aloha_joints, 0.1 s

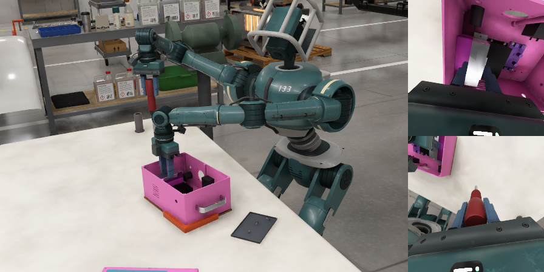R joints 133 60 -104 93 -67 110 5, 419 -341 328, 1 2 -100, 50 -87 -1, 34. L joints 96 -18 -101 40 -76 85 -128, 520 -128 103, 1 -1 -100, 8 100 -1, 36. Torso joints 289. Base. Camera 1348 1114 833, -58 -72 -38, -76 64 -5
[1.668, -0.317, -1.770, 0.690, -1.334, 1.488, -2.236, 0.33, 2.318, 1.043, -1.819, 1.624, -1.170, 1.925, 0.093, 0.31, 0.289, 0.000, 0.000, 0.000]

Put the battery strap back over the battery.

[1.659, -0.320, -1.774, 0.684, -1.340, 1.479, -2.237, 0.00, 2.320, 1.042, -1.818, 1.623, -1.169, 1.927, 0.093, 0.00, 0.289, 0.000, 0.000, 0.000]
